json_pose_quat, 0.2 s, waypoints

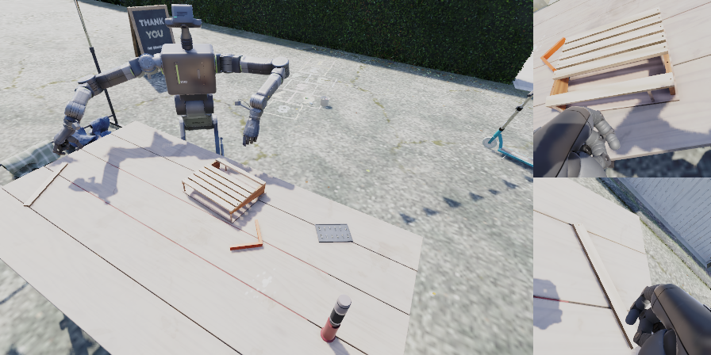R 443 -598 105, -3 8 -100, 37 -92 -8, 27, tips 16 18 107, 16 76 108, 6 44 74, -10 41 66, -21 39 59. L 481 267 128, -25 -7 -97, -91 37 20, 21, tips 16 -21 107, 17 -72 108, 6 -44 74, -10 -40 66, -21 -39 60. Base. Camera 1724 84 948, -74 18 -65, 20 98 5
{"right": {"position": [0.443, -0.598, 0.105], "rotation": [0.041, -0.981, -0.191, 0.009], "gripper": 0.027, "thumb": [0.016, 0.018, 0.107], "index": [0.016, 0.076, 0.108], "middle": [0.006, 0.044, 0.074], "ring": [-0.010, 0.041, 0.066], "little": [-0.021, 0.039, 0.059]}, "left": {"position": [0.481, 0.267, 0.128], "rotation": [0.123, 0.560, -0.818, -0.039], "gripper": 0.021, "thumb": [0.016, -0.021, 0.107], "index": [0.017, -0.072, 0.108], "middle": [0.006, -0.044, 0.074], "ring": [-0.010, -0.040, 0.066], "little": [-0.021, -0.039, 0.060]}, "base": [0.000, 0.000, 0.000]}

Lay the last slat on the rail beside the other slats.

{"right": {"position": [0.430, -0.645, 0.101], "rotation": [0.021, -0.999, -0.048, 0.006], "gripper": 0.028, "thumb": [0.016, 0.017, 0.107]}, "left": {"rotation": [0.124, 0.560, -0.818, -0.039], "gripper": 0.022, "thumb": [0.016, -0.022, 0.107], "index": [0.016, -0.072, 0.108]}}
